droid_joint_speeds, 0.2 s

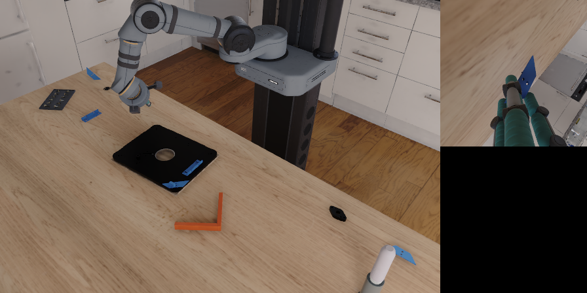R joints 6 24 62 102 -76 61 -8, 379 -345 806, -53 -49 -70, 35 -87 34, 27. Torso joints 744. Base. Camera 1124 755 1651, -56 -52 -64, -68 74 0

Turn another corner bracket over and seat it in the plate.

[0.10, -0.23, -0.02, 0.23, -0.25, 0.02, -1.19, 0.80, 0.000, 0.000, 0.000, 0.00]
